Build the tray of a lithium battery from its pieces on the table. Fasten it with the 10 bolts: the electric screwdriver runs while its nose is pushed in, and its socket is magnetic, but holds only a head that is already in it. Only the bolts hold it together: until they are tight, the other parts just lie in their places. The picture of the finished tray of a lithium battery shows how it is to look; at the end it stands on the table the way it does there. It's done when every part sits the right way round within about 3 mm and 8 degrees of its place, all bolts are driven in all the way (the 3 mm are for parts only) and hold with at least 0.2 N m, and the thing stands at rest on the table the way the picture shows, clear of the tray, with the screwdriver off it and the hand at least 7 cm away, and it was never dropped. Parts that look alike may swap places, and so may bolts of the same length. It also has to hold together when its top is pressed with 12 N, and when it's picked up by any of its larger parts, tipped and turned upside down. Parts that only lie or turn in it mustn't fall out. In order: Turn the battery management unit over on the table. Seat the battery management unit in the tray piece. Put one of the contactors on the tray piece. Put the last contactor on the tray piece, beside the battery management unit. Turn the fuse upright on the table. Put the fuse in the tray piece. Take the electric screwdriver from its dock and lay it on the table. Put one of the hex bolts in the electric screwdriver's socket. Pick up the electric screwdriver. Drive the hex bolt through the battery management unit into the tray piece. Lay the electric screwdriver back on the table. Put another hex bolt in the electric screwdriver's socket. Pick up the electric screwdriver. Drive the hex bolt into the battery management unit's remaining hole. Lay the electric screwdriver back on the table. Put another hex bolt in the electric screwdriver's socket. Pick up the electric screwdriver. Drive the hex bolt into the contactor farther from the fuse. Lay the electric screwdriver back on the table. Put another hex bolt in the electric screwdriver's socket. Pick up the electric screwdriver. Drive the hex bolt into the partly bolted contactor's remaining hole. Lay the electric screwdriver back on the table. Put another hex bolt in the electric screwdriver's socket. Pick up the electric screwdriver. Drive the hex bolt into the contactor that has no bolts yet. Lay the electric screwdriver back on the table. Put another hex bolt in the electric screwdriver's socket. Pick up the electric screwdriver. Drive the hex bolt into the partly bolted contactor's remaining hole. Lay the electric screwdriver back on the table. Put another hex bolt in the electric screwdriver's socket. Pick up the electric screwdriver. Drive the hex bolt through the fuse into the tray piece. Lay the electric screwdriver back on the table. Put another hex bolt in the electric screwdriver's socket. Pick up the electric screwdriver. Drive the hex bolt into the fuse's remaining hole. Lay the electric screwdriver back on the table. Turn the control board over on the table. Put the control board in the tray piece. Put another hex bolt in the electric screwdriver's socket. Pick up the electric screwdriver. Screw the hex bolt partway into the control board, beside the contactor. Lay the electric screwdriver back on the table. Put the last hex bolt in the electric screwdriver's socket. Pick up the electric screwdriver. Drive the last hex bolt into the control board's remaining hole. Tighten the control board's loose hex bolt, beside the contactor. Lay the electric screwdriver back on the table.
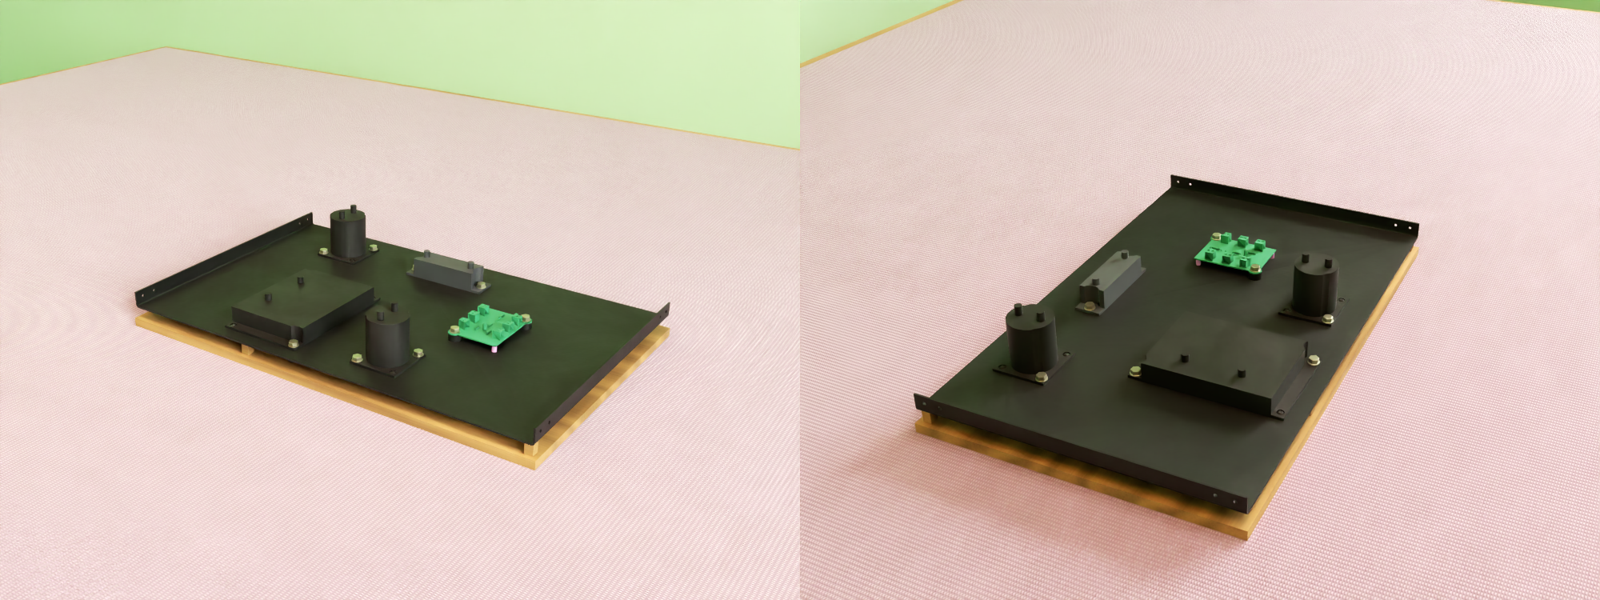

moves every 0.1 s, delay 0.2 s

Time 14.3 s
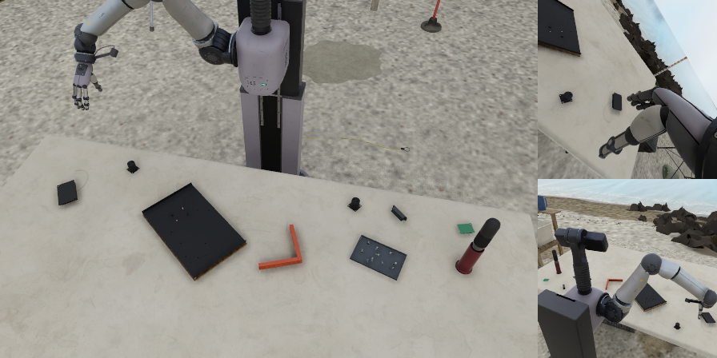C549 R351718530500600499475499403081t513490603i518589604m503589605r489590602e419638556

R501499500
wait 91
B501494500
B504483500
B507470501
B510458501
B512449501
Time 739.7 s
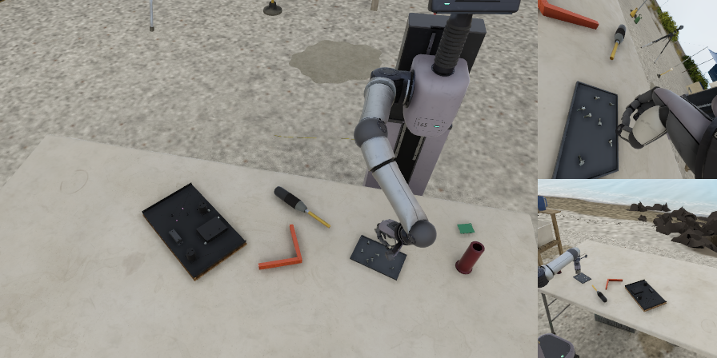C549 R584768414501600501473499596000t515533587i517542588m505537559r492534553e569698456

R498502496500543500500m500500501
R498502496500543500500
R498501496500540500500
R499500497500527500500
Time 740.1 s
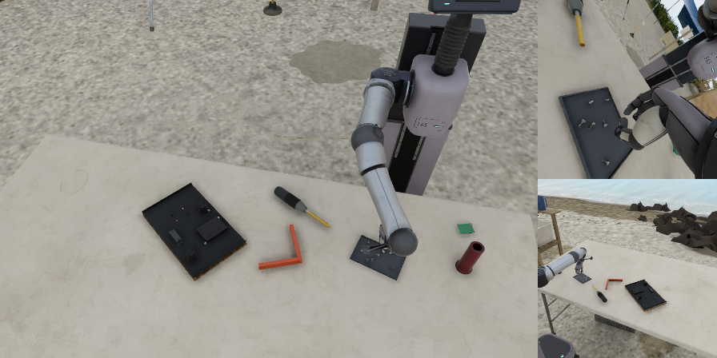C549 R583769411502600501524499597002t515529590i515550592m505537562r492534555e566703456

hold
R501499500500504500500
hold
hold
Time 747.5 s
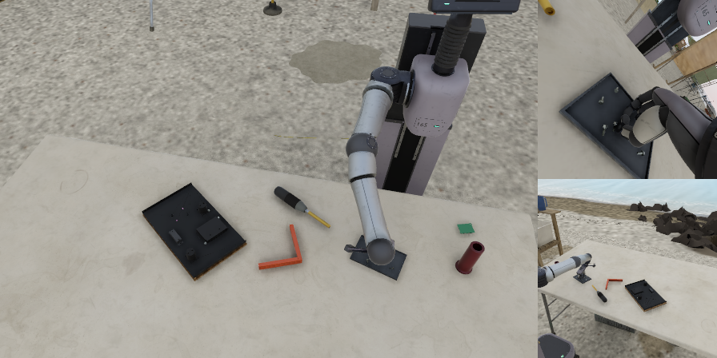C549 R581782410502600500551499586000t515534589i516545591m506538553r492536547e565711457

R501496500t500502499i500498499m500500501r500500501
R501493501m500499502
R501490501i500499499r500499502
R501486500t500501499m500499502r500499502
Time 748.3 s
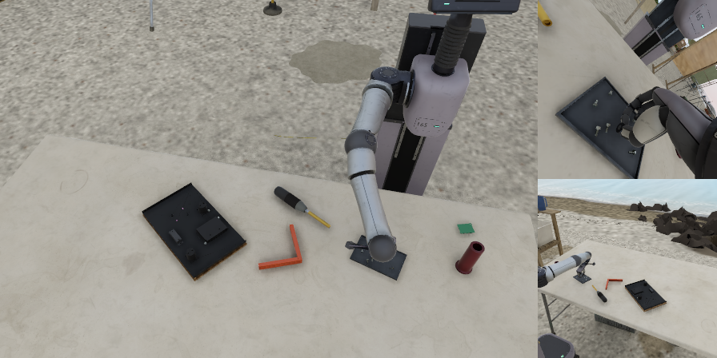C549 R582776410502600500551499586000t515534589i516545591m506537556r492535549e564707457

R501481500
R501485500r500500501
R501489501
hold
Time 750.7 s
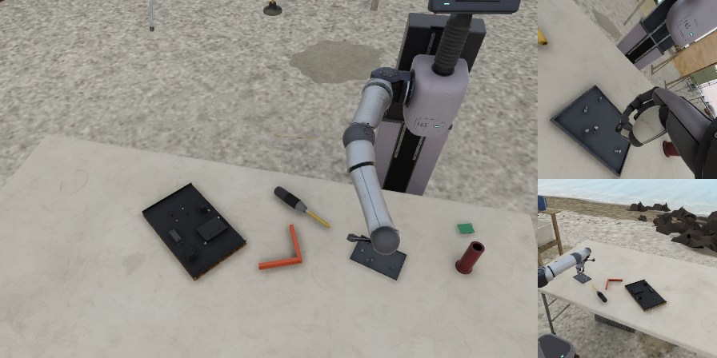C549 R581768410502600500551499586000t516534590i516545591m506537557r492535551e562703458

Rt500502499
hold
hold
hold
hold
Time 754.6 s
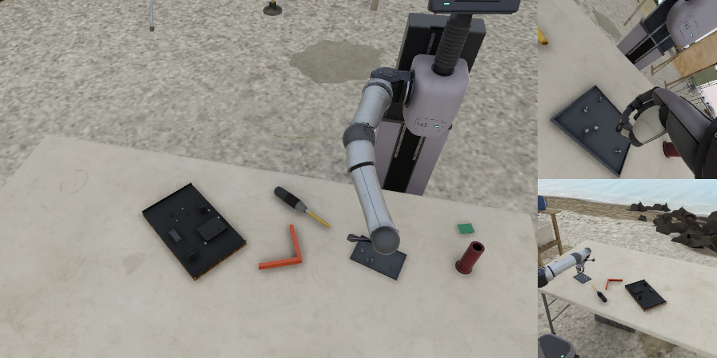C549 R581768410502600500550499586000t515534590i516545591m506537557r492535551e562703458

R496500503499489500500
R495500504499486500500
R494500504498483500500
R493499504498481500500
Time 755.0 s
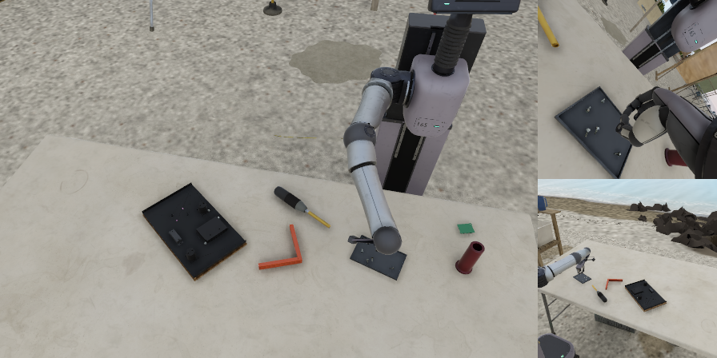C549 R580768411502600500541500591000t515534590i516545591m506537557r492535551e563702458

R491499505498479500500
R491499505498478500500
R491500505498477500500
R491500505498477500500
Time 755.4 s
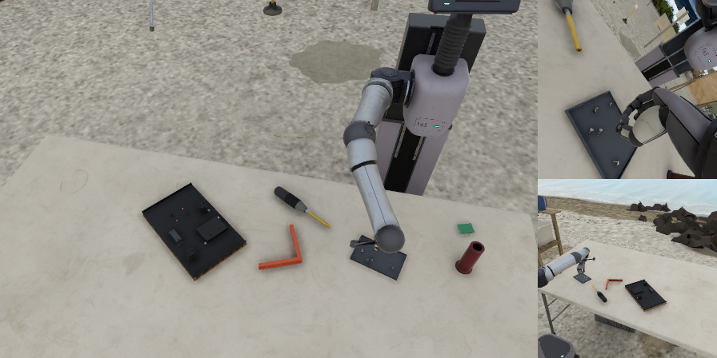C549 R578768412502600498522502598000t515534590i516545591m506537557r492535551e562701458

R491500505498477500500i500498499
R491499505498477500500
R491500505498477499500
R491500505498477499500
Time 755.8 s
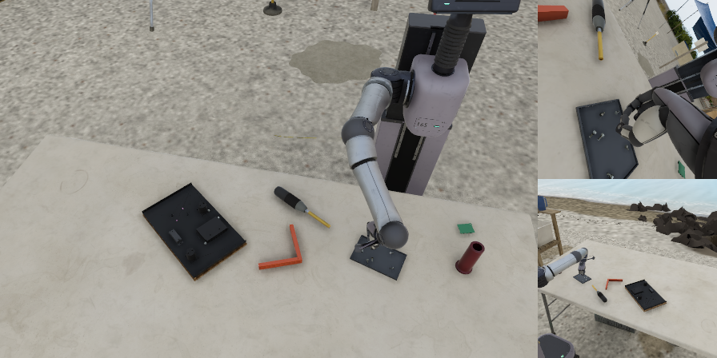C549 R575768414503600496495504600000t515534590i516545591m506537557r492535551e560698459

R491500505498477499500
R491499505498477499500
R491499504498477499500
R491499505499477499500
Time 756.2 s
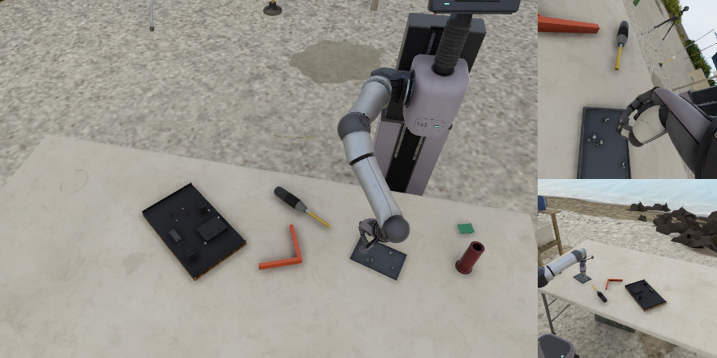C549 R571769416506600495464507593000t515534590i516545591m506537557r492535551e557695462

R491498505499477499500
R491498504499477498500
R491498504499477498500
R491498504499477498500
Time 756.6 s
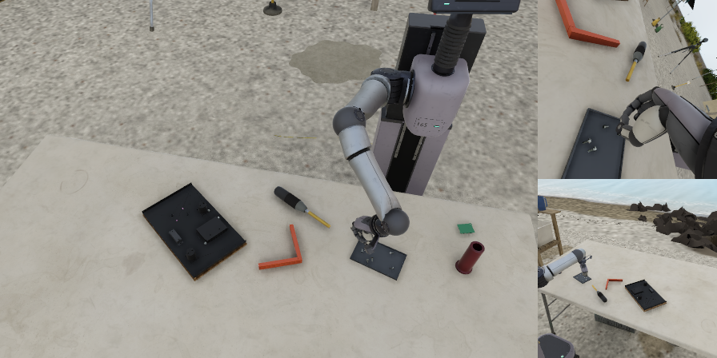C549 R568768418509599495440509580000t515534590i516545591m506537557r492535551e553692465

R491498504499477498500
R490498504499477498500
R490499504499477498500
R491499504499477498500
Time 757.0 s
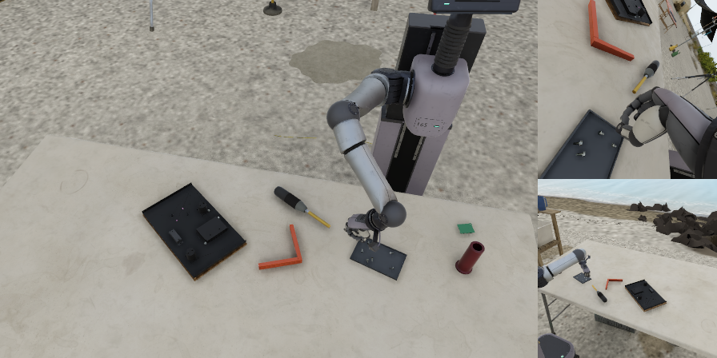C549 R564768419513599497421512560000t515534590i516545591m506537557r492535551e549689469

R491499504499477498500
R491499504500477498500
R491499505500477498500
R492500505500477498500
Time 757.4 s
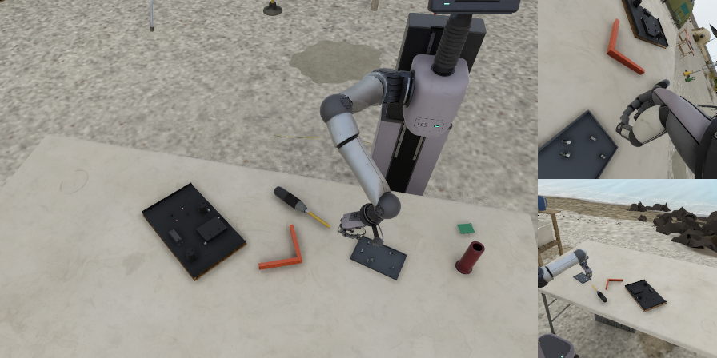C549 R560768421516599500408515536000t515534590i516545591m506537557r492535551e545687473

R492499505500477498500
R492499504500477498500
R491499504500477498500
R491499503500477498500
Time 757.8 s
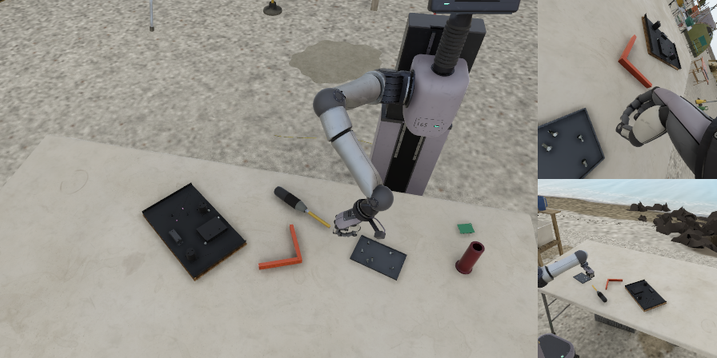C549 R557768423518598505402518509000t515534590i516545591m506537557r492535551e540686479

R491499503501477498500
R491499503501477499500
R491499503501477499500
R491500504501477498500
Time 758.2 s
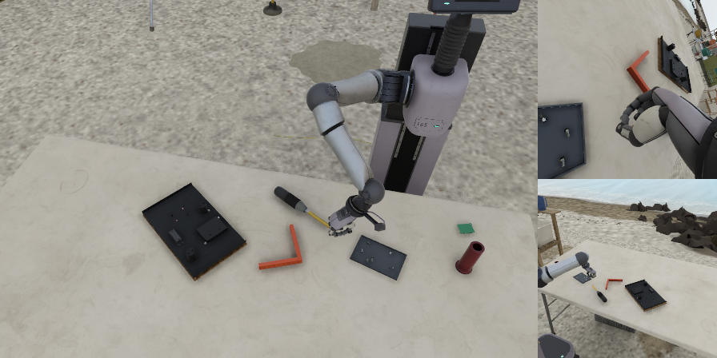C549 R553768424519598511404521482000t515534590i516545591m506537557r492535551e536686484

R491500504501477498500
R491499503501477498500
R492499504501479499500
R493500504501481499500
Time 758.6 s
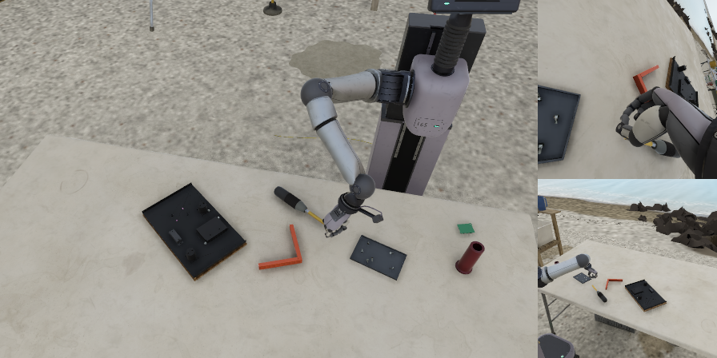C549 R549768425517597517413523456000t515534590i516545591m506537557r492535551e532687490

R494500503501483499500
R496499502501486499500
R497498501501489500500
R498498501501492500500
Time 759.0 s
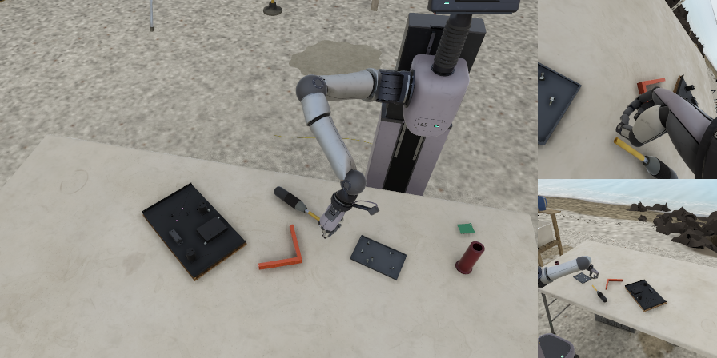C549 R546768427514597522426525438000t515534590i516545591m506537557r492535551e530688495

R499499501500495500500
R499499501500497500500
hold
hold
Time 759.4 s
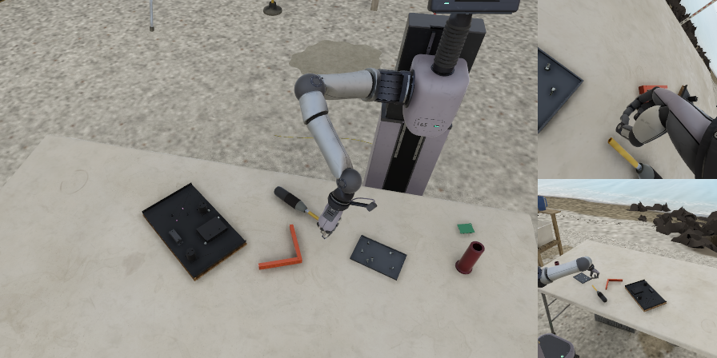C549 R545768427512596524432526431000t515534590i516545591m506537557r492535551e529688496

R501499500
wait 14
R501500501
R501501502499500501500
R502503504497500503500
R504505506495500505500
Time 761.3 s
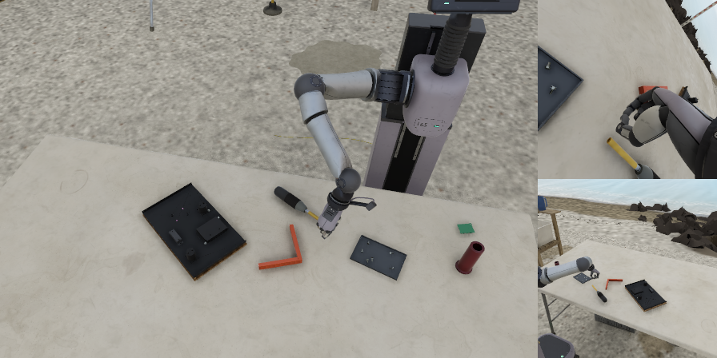C549 R545768427512596524432526431000t515534590i516545591m506537557r492535551e529688496

R506508509494500506500
R507511511492500508500
R508513513492500508500
R508514514491500508500
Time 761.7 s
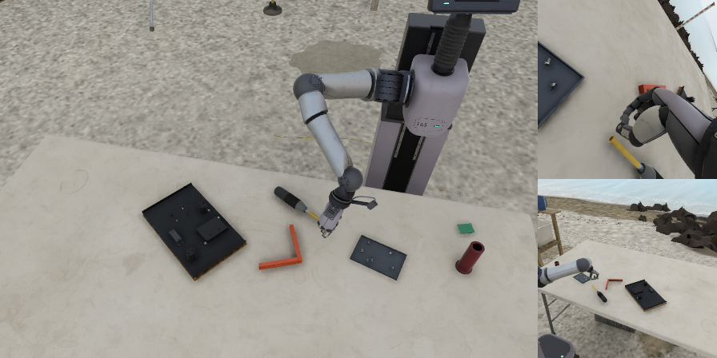C549 R546770429506598519431518430000t515534590i516545591m506537557r492535551e529689498

R507514514492500507500
R505513512493500506500
R503510508495500504500
R501508504
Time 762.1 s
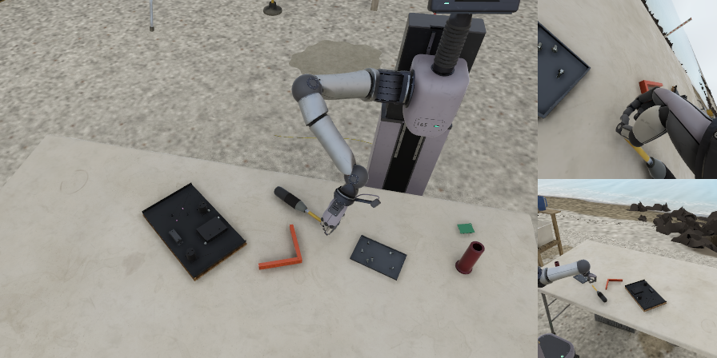C549 R547775433498600510430505429000t515534590i516545591m506537557r492535551e528691498

R500505502
R500503501
hold
hold
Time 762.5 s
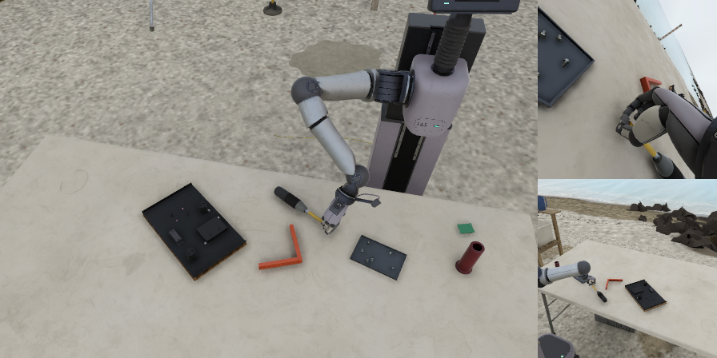C549 R547778435494600505430500429000t515534590i516545591m506537557r492535551e527692498

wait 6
R501499501
hold
R500498502
R500498502
R500499502
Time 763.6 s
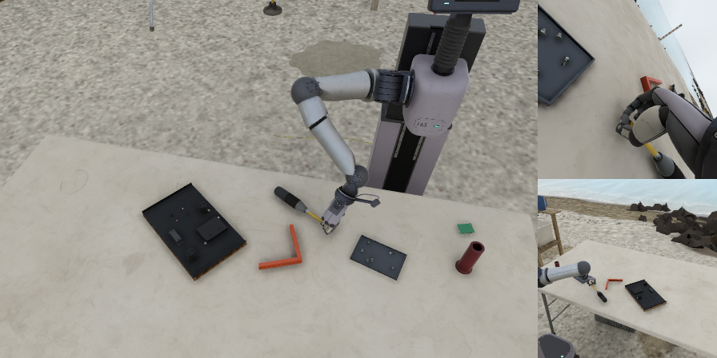C549 R547778435494600505430500429000t515534590i516545591m506537557r492535551e527693499

R500500502
R500500502t499501499
hold
R500499501
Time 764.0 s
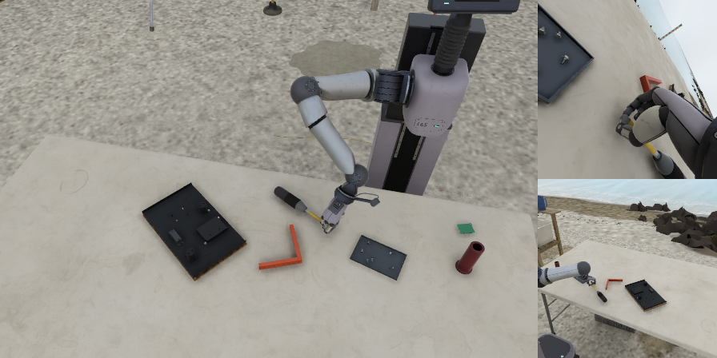C549 R547778436494600505430500429000t515534590i516545591m506537557r492535551e527693500

R500499501
R500500502
R499501502
hold
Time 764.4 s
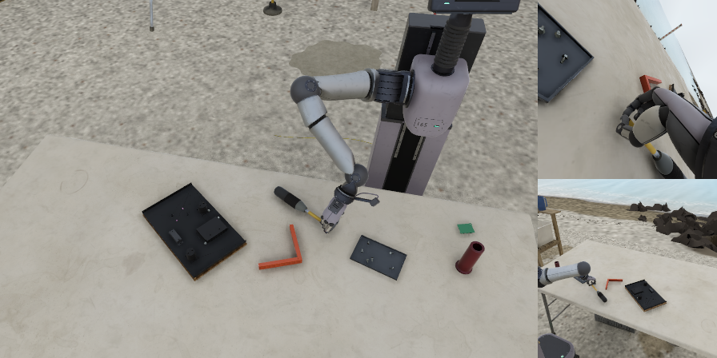C549 R547778436494600505430500429000t515534590i516545591m506537557r492535551e527693500

R499501501
Rt500502500
R500501501
R500502502
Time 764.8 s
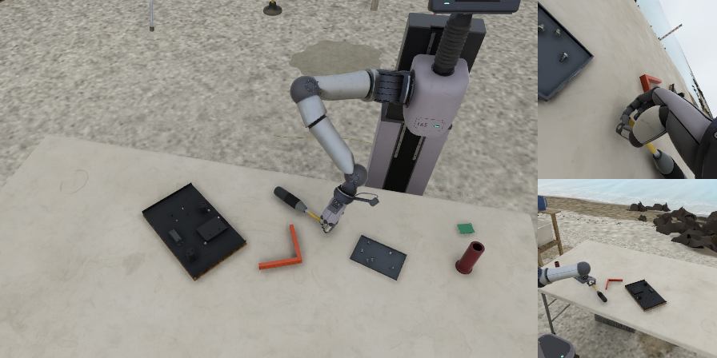C549 R547779436494600505430500429000t515534590i516545591m506537557r492535551e527693500

hold
R499501502496500496500e495508514
R499499502493500492500
R499498502490500490500
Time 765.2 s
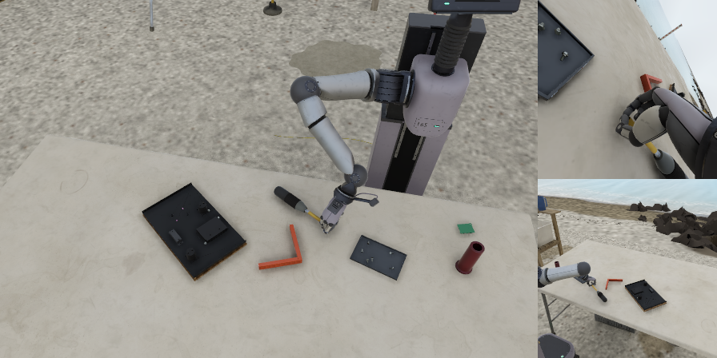C549 R547779436495600504430500429000t515534590i516545591m506537557r492535551e526694501

R499498502491500489500
R500499502496500489500
R500500502503500489500
R500500502509500489500
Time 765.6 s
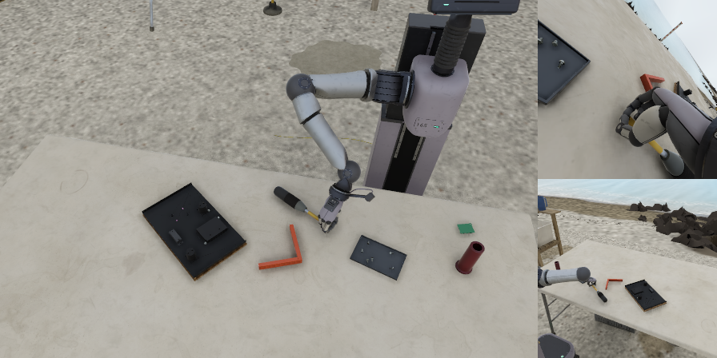C549 R547779436508600495430502428000t515534590i516545591m506537557r492535551e524697510

R500500502512500488500
R501499501512500489500
R501499501509500491500
R501499501503500497500
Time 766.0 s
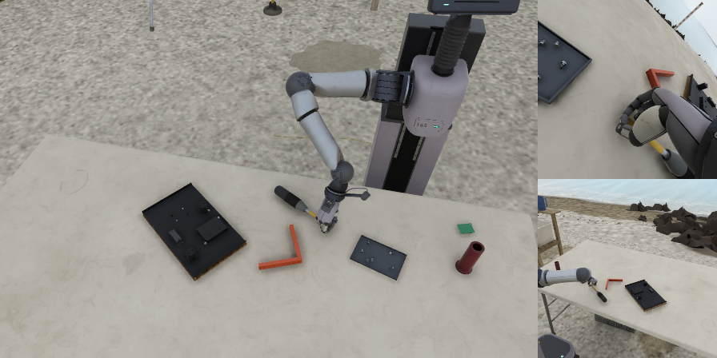C549 R547779437521597507432520430000t515534590i516545591m506537557r492535551e524696510

R501499501496500504500
R501500500490500510500
R500500499486501513500
R500500499484500515500
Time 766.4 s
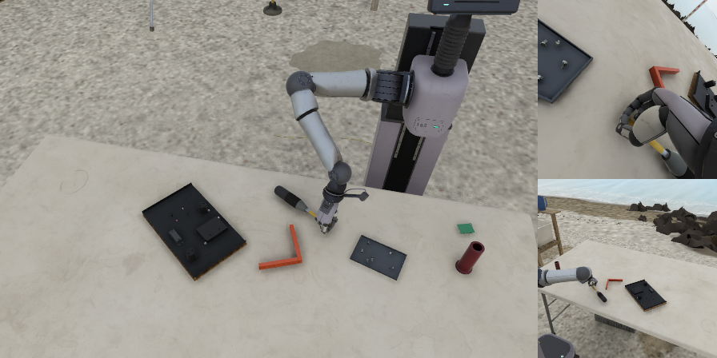C549 R547779438520598505431518429000t515534590i516545591m506537557r492535551e524696510

R499499499483500516500
R500499499484500515500
R500499499485500513500
R500499499486500511500
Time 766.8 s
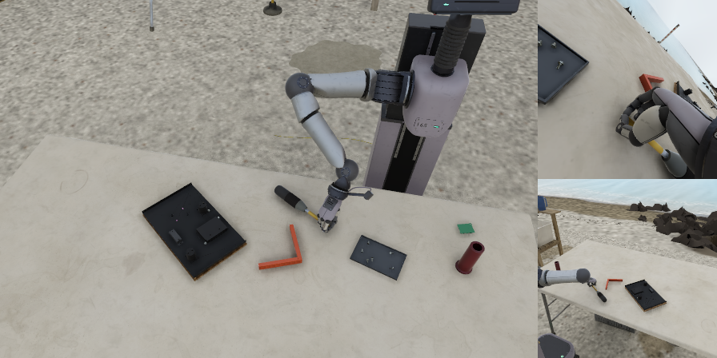C549 R546779437502599487430492429000t515534590i516545591m506537557r492535551e524698511

R500499499489500508500
R500499500493499500500
R500500501498498491500
R500499502502498483500t500501499
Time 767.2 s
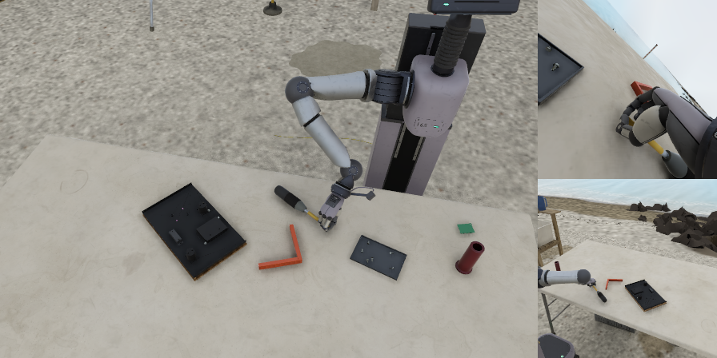C549 R545779436492596473432475431000t515534590i516545591m506537557r492535551e523701510

R500499502504498480500
R501499501506499482500
R501499501507499487500
R501499500506500492500
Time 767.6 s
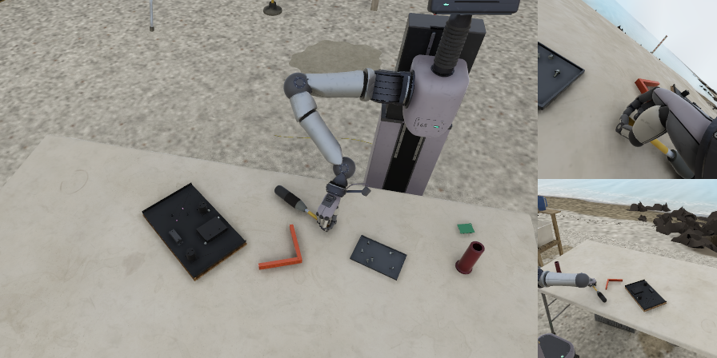C549 R546779436512596477430492429000t515534590i516545591m506537557r492535551e523702519

Rt499502499
R502499498i500499500
R503499497
R505499496t500502499
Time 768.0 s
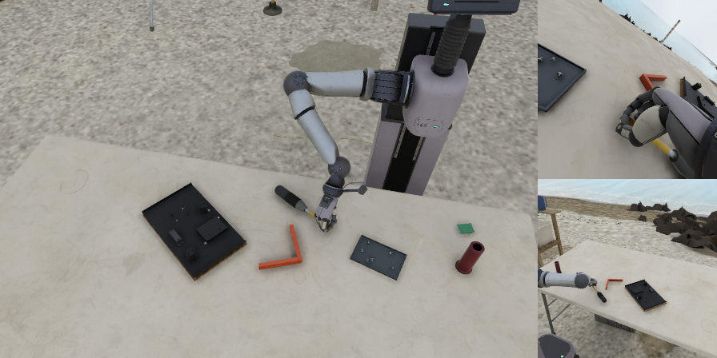C549 R546779436519596482430501429000t515534590i516545591m506537557r492535551e523702519

R505499495
R506499496
R505499496
hold
